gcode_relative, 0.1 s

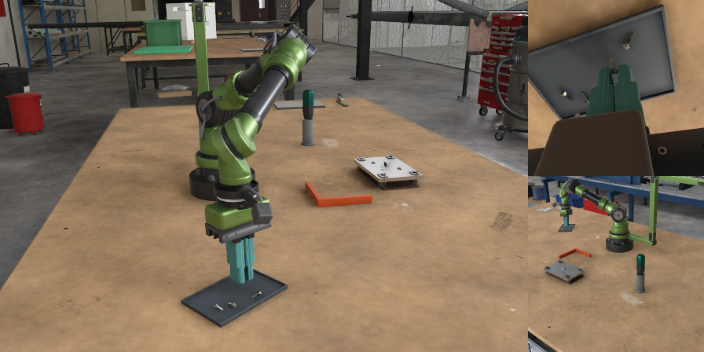R -5 -497 794, 2 -3 -100, 87 49 0, 6. Camera -70 -1216 1199, 14 94 -32, 99 -15 -2

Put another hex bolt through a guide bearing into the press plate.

G91 G1 X13.5 Y2.5 Z7.1 A-1.7 B-2.0 C-2.2 S3.6
